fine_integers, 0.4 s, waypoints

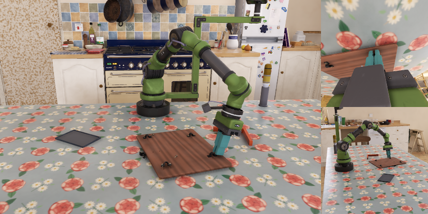R 492 188 28, 6 -25 -97, 98 21 0, 6. Camera 1259 -83 433, -95 9 -31, 9 100 1
49220,18755,2758,18341,22775,-2400,617

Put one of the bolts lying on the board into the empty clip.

49200,18753,3041,18340,22769,-2404,0
